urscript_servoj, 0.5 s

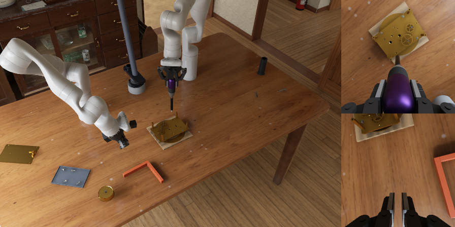R joints -47 48 -61 107 22 53 57, 434 -280 122, -13 38 -91, 96 -18 -21, 10. L joints 17 22 -41 92 15 71 -25, 349 21 274, 1 -2 -100, -59 -81 1, 33. Camera 1343 -610 1194, -61 39 -69, 53 85 0
servoj([-0.8161, 0.8345, -1.0565, 1.8736, 0.3754, 0.9234, 1.0022]) # right
rq_move(225) # right
servoj([0.3010, 0.3785, -0.7151, 1.6059, 0.2555, 1.2349, -0.4327]) # left
rq_move(155) # left

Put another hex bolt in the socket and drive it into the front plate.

servoj([-0.5487, 0.5626, -0.8028, 1.9987, 0.5015, 0.8002, 0.5422]) # right
servoj([0.2956, 0.4254, -0.7173, 1.7193, 0.3066, 1.0954, -0.4779]) # left
rq_move(255) # left
